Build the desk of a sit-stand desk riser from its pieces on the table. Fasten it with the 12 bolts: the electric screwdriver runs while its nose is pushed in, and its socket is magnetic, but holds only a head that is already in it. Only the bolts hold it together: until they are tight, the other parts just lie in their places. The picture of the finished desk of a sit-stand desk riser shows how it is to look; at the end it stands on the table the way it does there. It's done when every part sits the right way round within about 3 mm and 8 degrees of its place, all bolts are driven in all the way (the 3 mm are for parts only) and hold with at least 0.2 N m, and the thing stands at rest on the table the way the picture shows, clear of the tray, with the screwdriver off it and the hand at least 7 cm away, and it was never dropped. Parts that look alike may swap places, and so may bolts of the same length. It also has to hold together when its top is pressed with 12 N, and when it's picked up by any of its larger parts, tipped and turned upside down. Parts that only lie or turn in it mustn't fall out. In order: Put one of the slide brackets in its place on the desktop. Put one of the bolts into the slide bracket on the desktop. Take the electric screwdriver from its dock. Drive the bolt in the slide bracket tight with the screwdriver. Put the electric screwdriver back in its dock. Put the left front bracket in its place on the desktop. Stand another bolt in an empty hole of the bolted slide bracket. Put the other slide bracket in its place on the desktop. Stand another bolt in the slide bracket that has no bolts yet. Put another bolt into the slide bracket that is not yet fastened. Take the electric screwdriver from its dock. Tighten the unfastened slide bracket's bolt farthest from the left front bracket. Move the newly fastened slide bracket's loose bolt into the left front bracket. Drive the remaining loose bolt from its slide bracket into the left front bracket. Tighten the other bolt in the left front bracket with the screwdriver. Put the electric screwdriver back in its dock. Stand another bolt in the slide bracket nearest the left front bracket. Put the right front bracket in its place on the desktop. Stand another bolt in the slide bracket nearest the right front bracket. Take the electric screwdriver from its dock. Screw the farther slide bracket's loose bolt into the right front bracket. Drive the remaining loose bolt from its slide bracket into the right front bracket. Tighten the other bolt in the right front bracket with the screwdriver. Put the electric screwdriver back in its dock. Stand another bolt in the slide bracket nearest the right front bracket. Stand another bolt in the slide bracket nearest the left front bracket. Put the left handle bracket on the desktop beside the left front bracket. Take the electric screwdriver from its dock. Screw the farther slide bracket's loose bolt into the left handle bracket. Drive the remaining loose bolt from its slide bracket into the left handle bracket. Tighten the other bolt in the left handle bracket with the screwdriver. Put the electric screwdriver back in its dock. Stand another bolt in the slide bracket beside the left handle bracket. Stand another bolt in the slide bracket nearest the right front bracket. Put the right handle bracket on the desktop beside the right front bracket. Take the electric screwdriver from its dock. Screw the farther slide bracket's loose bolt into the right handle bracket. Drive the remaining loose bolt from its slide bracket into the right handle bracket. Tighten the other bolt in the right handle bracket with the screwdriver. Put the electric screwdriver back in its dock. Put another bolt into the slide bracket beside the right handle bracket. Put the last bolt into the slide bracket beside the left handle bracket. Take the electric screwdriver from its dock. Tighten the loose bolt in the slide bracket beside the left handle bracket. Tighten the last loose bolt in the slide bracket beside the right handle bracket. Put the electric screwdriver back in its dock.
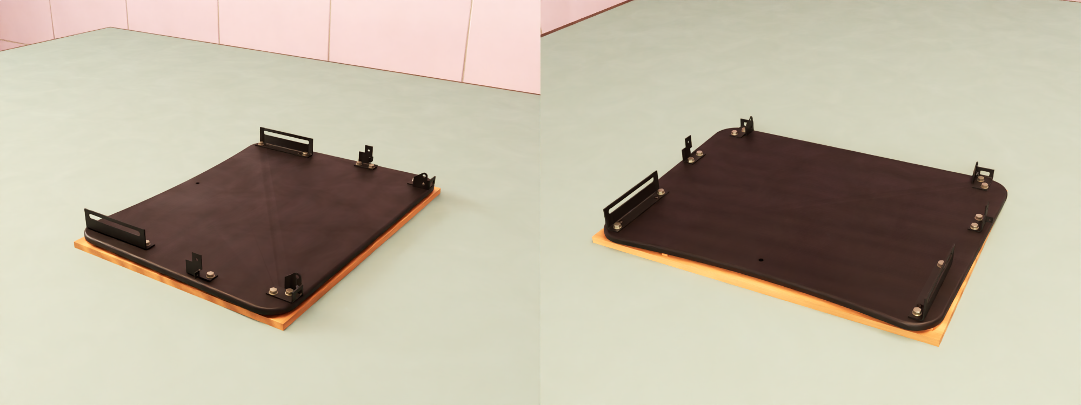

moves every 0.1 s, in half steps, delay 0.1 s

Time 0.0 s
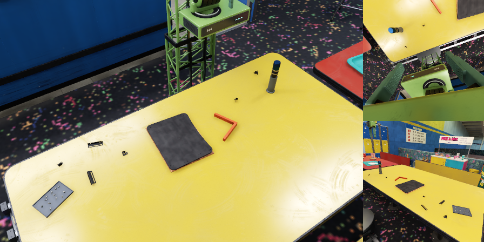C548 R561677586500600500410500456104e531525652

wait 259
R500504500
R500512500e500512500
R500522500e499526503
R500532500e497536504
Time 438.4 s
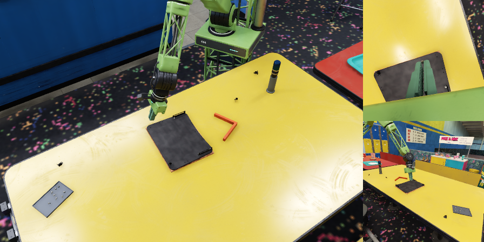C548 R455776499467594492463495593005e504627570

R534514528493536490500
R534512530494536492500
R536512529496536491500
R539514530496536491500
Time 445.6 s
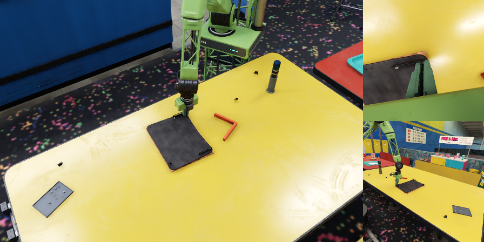C548 R495804532492599514588500548005e512633561

R501504502
hold
R500500500
R500502500
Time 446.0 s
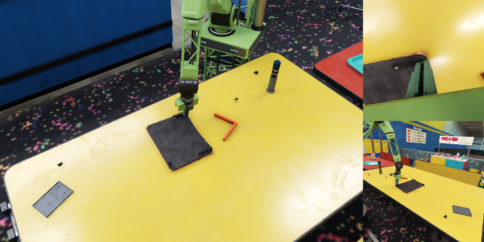C548 R495804532492599514588500548005e512633561

hold
hold
hold
hold
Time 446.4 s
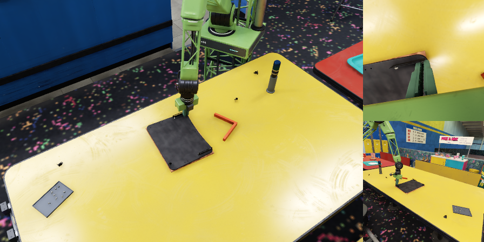C548 R495805532492599514588500548005e512633561

hold
hold
hold
hold
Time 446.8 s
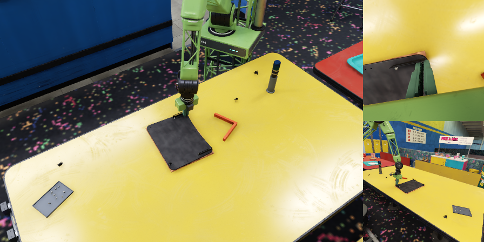C548 R495805532492599514588500548005e512633561

R501500502
hold
hold
hold
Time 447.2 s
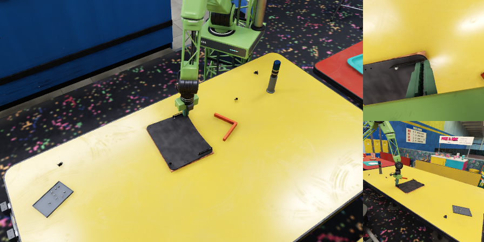C548 R495805532492599514588500548005e512633561

R500502500
hold
hold
R502500499
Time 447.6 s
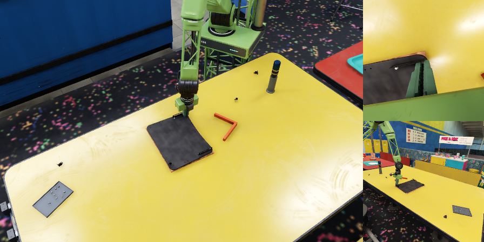C548 R495805532492599514588500548005e512633561

R503500501
R501502502
hold
hold
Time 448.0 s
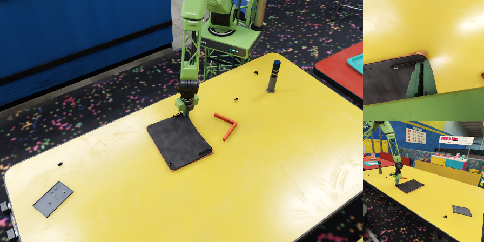C548 R495805532492599514588500548005e512633561

R500502500
hold
hold
hold
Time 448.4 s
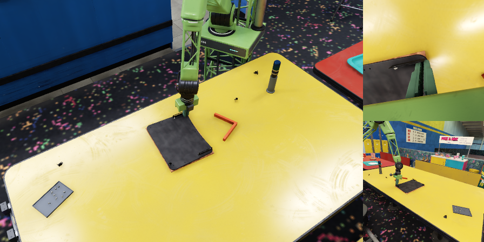C548 R495805532492599514588500548005e512634560

R502502499
hold
R500504500
hold
